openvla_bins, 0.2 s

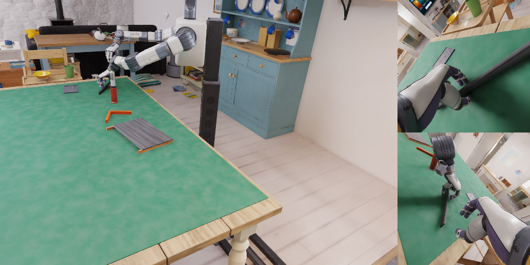R -660 -547 2211, -7 95 31, -38 26 -89, 36, tips 15 21 124, 23 72 125, 6 72 125, -10 40 66, -21 39 59. L -675 -337 2085, -6 88 47, 99 10 -6, 35, tips 15 -22 124, 24 -72 126, 6 -72 125, -10 -40 66, -21 -39 59. Base. Camera 733, 6 -88 -46

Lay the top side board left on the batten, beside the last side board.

128 128 128 128 128 128 96 128 128 128 128 128 128 128 128 128 128 128 128 128 128 128 128 128 128 128 128 128 69 128 124 128 128 133 128 128 132 128 128 128 128 128 128 128 128 128 128
